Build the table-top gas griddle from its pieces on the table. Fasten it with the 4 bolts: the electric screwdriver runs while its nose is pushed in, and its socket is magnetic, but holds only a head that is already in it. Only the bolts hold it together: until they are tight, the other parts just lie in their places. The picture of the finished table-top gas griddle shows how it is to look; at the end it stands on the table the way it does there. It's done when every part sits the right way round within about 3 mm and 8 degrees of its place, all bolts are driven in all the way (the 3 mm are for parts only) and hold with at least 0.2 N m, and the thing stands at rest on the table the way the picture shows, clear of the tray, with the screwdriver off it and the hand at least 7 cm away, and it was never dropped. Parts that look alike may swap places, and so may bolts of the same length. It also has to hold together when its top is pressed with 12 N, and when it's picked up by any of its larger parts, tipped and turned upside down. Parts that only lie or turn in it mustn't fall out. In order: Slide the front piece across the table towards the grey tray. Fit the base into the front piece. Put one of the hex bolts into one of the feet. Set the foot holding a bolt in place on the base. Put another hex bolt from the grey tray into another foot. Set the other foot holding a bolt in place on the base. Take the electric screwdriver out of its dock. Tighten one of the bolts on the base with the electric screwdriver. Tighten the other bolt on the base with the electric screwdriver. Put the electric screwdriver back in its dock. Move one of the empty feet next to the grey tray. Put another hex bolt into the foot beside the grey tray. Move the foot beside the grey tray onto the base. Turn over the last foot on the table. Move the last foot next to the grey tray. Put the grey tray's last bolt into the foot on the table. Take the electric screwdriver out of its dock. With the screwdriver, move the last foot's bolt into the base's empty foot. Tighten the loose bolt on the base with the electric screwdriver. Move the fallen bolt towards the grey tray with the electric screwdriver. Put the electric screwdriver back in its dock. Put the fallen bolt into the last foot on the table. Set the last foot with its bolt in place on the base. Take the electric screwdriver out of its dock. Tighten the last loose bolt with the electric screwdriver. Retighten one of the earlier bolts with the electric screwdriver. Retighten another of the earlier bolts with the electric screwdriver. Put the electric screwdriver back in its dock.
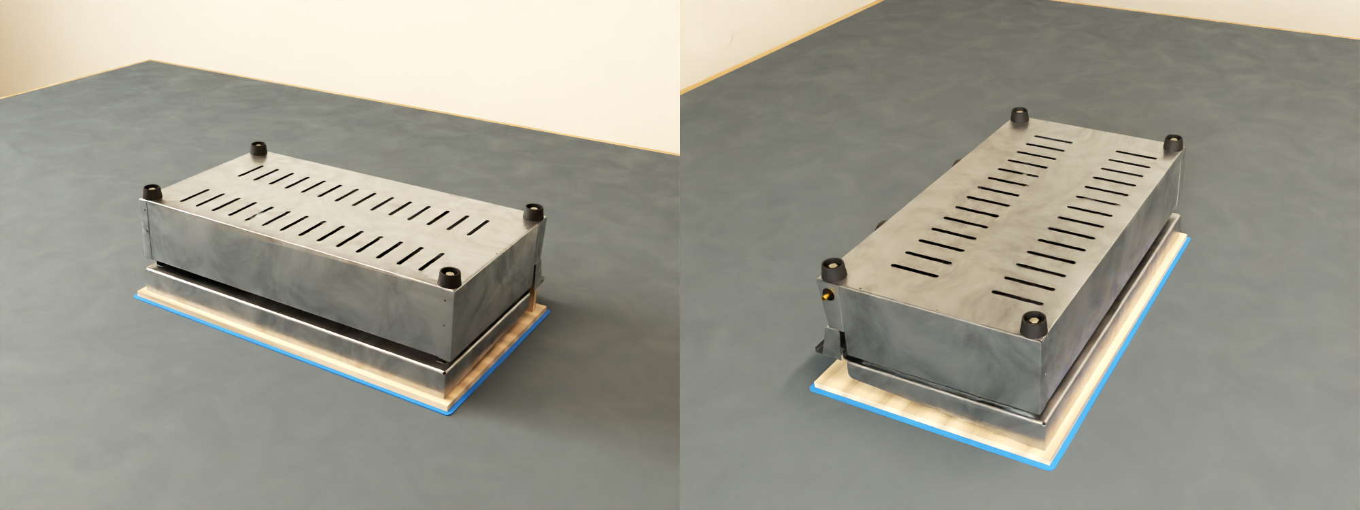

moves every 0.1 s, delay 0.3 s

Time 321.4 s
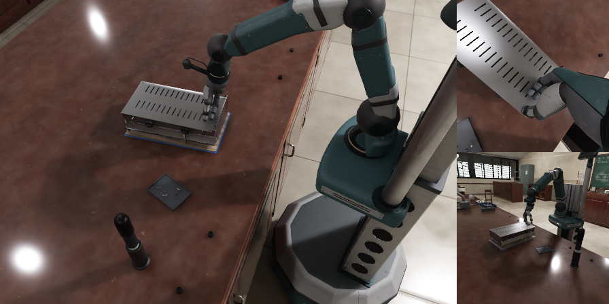C551 R484703455476579444514560579027t515526624i521567625m504570626e575608444

R501499495504483505500
R501501494504482505500t500499500i500501500
R501501494504482505500
R500500494505482505500t500499500i500501500
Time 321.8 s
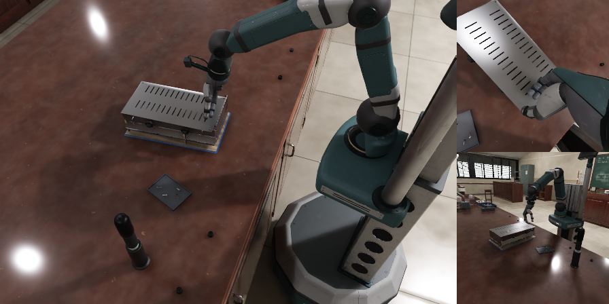C551 R484701453483580443494557582028t515526624i521568625m504569626e578607443

R501500494505481505500t500499500m500500499
R501501493505482505500m500501499
R501501493506482505500t500499500i500501500m500501500
R501500493506482505500t500499500m500501500
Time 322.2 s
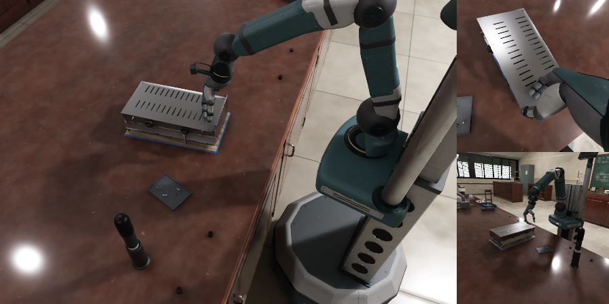C551 R485701451491583445472551581030t515525624i521569625m504569625e580606442

R501500493506482505500t500499500i500501500m500501500
R501500493506482505500t500499500i500501500
R501500493507482505500t500499500m500501500
R501500493507483505500t500498500i500501500m500501500
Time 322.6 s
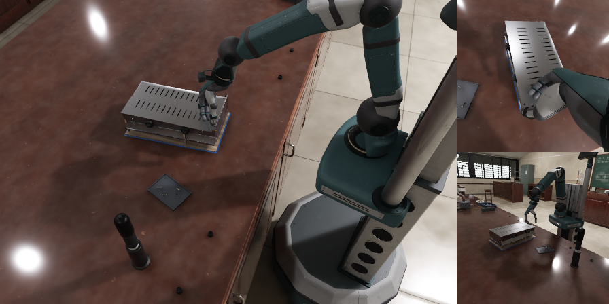C551 R486702448500588452445540573032t515524624i521570625m504570625e582605441

R501500493507483505500
R501501493508483504500i500501500m500501500
R501501493508483504500i500501500
R501500492508483504500t500499500i500501500m500501500
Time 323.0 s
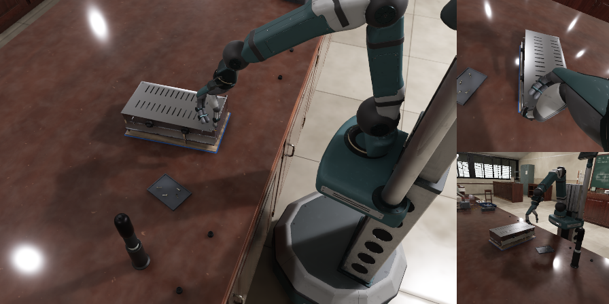C551 R486702446504592460428530562034t515522624i521571625m504571625e585605440

R502500492508483505500i500501500
R502500492509483505500i500501500m500501500
R502501492509483505500t501499500
R502500492509483505500i500501500m500501500
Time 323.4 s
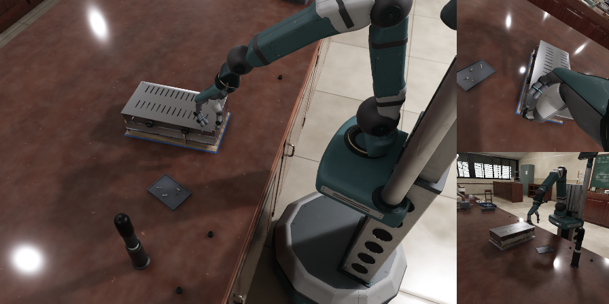C551 R487702444507596473413519545036t515521624i521572625m504572625e587604440

R503500492509484504500t500499500
R503501492509484504500t500499500i500501500m500501500
R502503493509485504500t500499500
R502506494508486505500
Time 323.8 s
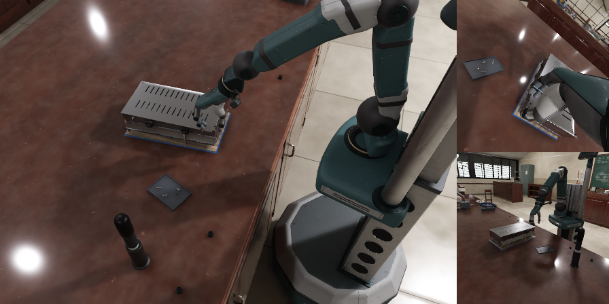C551 R488702442505599487403508524038t515521624i521573625m504573625e590604439

R502509497506491503500
R501512500503496501500
R500511502
R501507503500501500500
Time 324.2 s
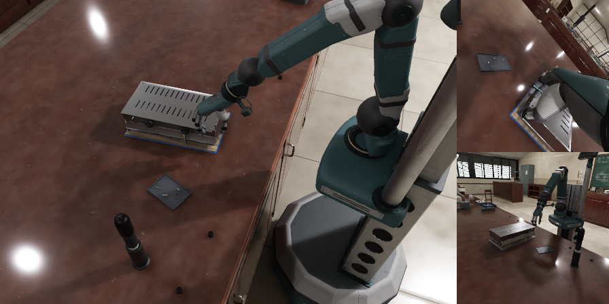C551 R488705440500600499400500506039t515520624i521574625m504574625e591603438

R502503504
R502501504
R501500504500501500500
R501500504
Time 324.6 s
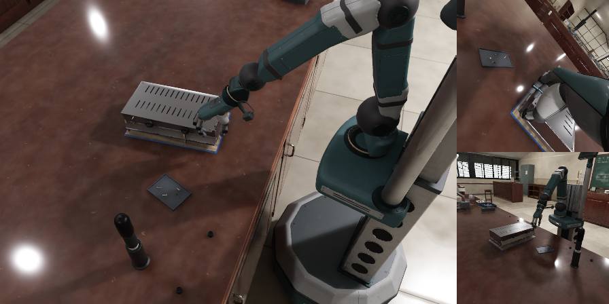C551 R489708441501600500400501506039t515520624i521574625m504574625e589604439

R501500504500501500500
R501500504500501500500
Rm500501500
R500500502
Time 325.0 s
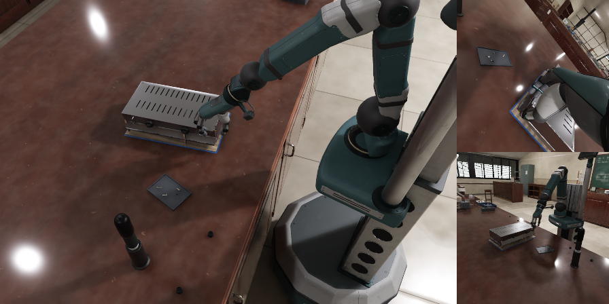C551 R489708443500600500400500507039t515520624i521574625m504574625e589604439

hold
Rm500501501
hold
hold
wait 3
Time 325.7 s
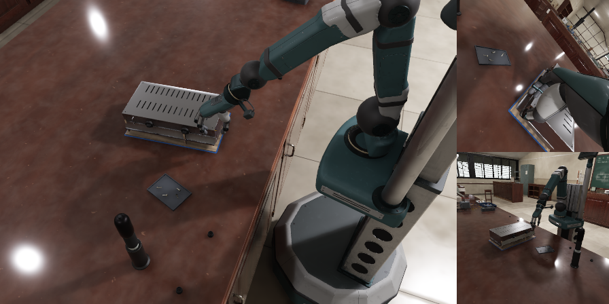C551 R489708443500600500400500508040t515520624i521574625m504574625e590604439

hold
hold
hold
hold
Rm500500499
hold
hold
hold
hold
Rm499500501
hold
hold
hold
hold
hold
hold
hold
Rm501500500
hold
hold
hold
hold
hold
hold
Rm499500499
hold
hold
hold
hold
Rm500500501
hold
hold
hold
hold
hold
hold
hold
hold
Rm500501500
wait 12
Rm501500500
hold
hold
Rm499500500
hold
hold
hold
hold
hold
hold
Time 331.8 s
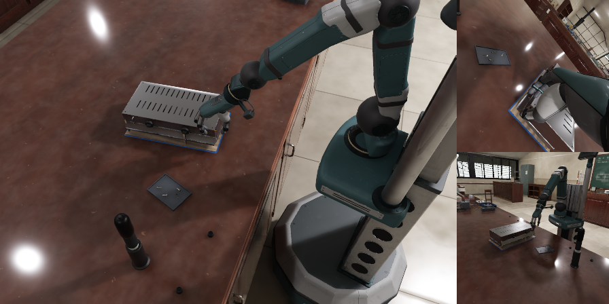C551 R489708443500600500400500508040t515520624i521574625m504575625e589604439

R501500501
hold
Rm500499500
R500500502
hold
R500500501
hold
hold
hold
hold
hold
hold
hold
Rm499498499
hold
hold
hold
hold
hold
hold
Rm500498500
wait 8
Rm500499500
hold
hold
hold
hold
hold
Rm499499499
hold
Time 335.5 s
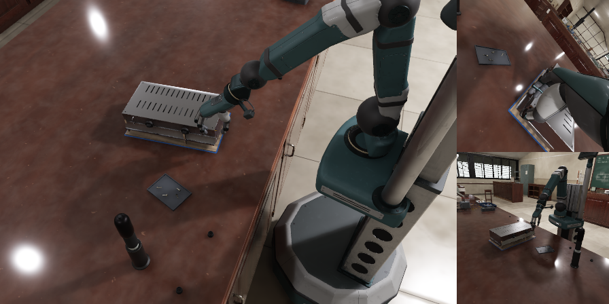C551 R489708443501600500400500508040t515520624i521574625m504574625e590604439

hold
hold
hold
hold
Rm500498500
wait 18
Rm499499500
hold
hold
hold
hold
hold
hold
hold
hold
hold
Rm500499499
hold
hold
hold
hold
hold
Rm500498500
hold
R501500502
hold
hold
hold
hold
hold
hold
hold
R500499500m499499500
R500497496500499500500
R500493489500497500500m499499500
R501487480500495500500
R503483473500494500500m500501500
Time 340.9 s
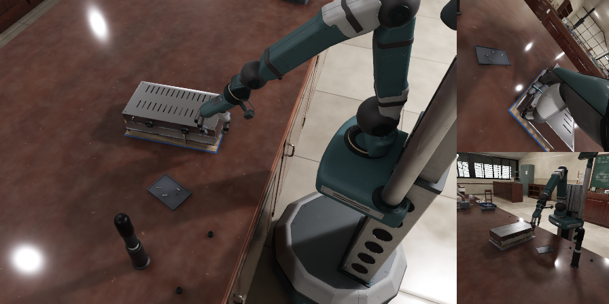C551 R489707443500600500400500507039t515520624i521574625m504574625e590604439

R504481470500493500500m501501500
R504482470500493500500
R502486475500494500500
R501490481500496500500
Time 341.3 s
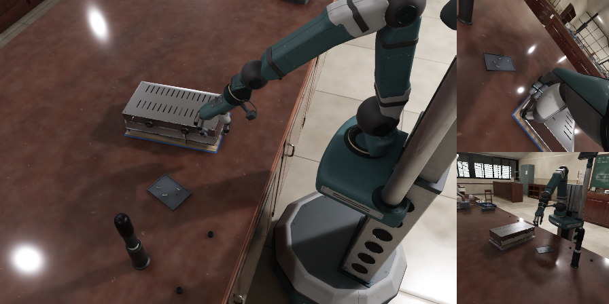C551 R490702435500600501400500500039t515520624i521574625m503574625e595603437

R501495489
hold
R500500498500500500500
hold
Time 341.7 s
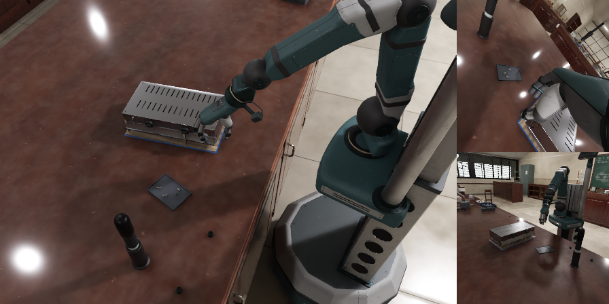C551 R491697426500600501400500492040t515520624i521574625m504574625e597603437

hold
hold
hold
hold
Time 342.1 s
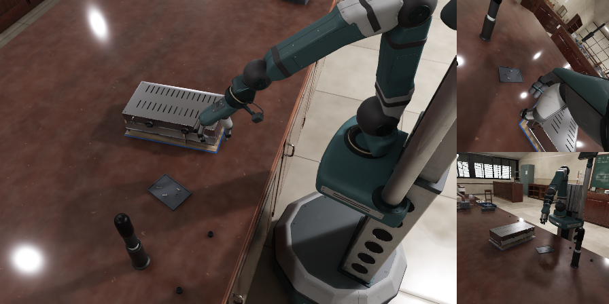C551 R491697425500600500400500492040t515520624i521574625m504574625e597603437

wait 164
Rt500497501i500504501m500498499
Rt500489502i499513502m500484490
Rt500478501i496521501m501475474
Rt500474498i495523498m502474460
Rt500480497i496518496m503487463
Rm501495481
Rm500499491
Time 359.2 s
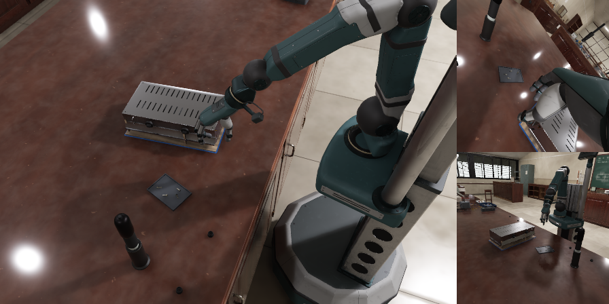C551 R491697425500600500400500492054t515503626i518592627m504552605e597603437

Rm500500496
hold
hold
R497503498500500500500t500515501i499484501
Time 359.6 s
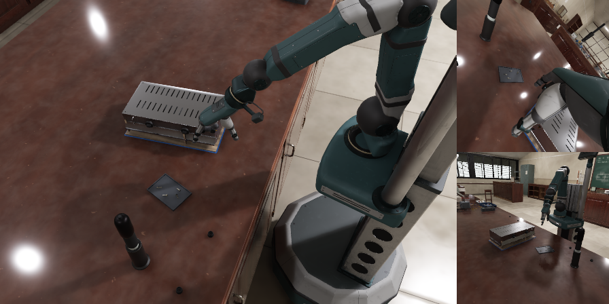C551 R491697425500600500400500492071t515488623i516606624m507543575e597603437

R491510494499500500500t500516500i499482498
R485516489498501500500t500513498i500485494
R481521487497501500500t500509492i501486483
R479523485497501500500t501511485i501489486
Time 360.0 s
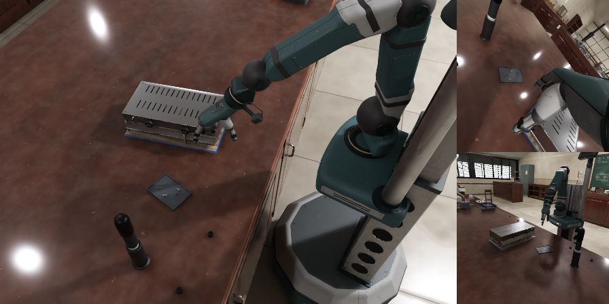C551 R489698424500600500400500492052t515500624i515591624m506544574e595603437

R478524484497501500500t501510486i501490491
R478524484497501500500t501511490i501491498
R478523485497501500500t501511496i502488500
R478523485497502500500t501510498i501490500
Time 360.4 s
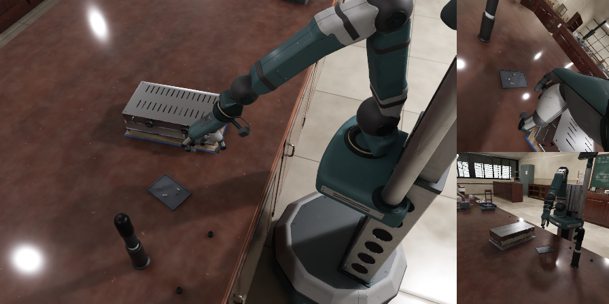C551 R481708418501600496400501494030t516514611i516575608m506544574e582606435

R478523484497502501500t501509500i501495500
R478524484497502501500i500497500
R478524484497502500500t500504500i500499500
R479522485497502500500t500499498i501494498m500500499
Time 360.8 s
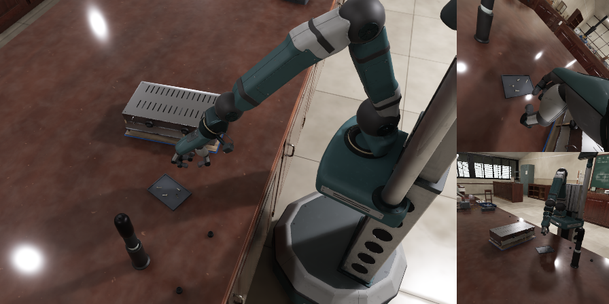C551 R471719411501600491400501496011t517528607i518563608m506544574e569611432

R482518487t500506495i502489494m500500497
R488512491498501501500t501513493i503485491m500500497
Rt501510496i501492496m500500497
R499501499t500496503i498510505m500500502
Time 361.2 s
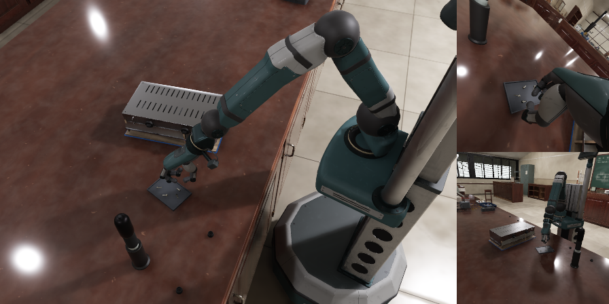C551 R463726406501599488400501498005t517531605i519557605m507544573e557617429

hold
Rt499494504
Rt500498502
Ri500501501
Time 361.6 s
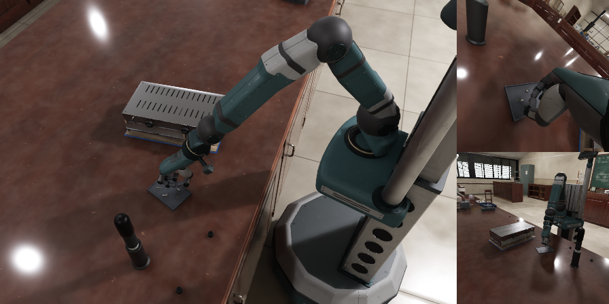C551 R462728405501599487400501499002t518534604i518559606m507543573e556619428

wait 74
R500501498501499500500t500501500i500499500
R500505493501497500500
R499510490502496500500
R499512490502496500500
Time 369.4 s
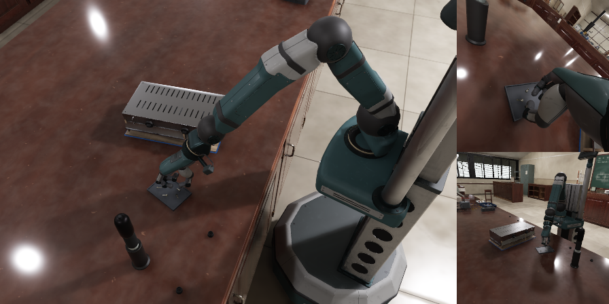C551 R462728405501599487400500498006t518532606i518562608m507544574e556619428

R500512492501497500500
R501510496501498500500
R501507499
hold
